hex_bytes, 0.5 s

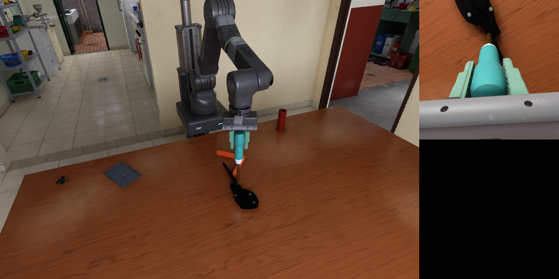R 80 496 718, 0 100 1, -100 0 8, 37. Base. Camera 703, -2 55 84, 100 4 0

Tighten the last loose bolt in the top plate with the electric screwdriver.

80B8018347FE7FE845FCA800800800
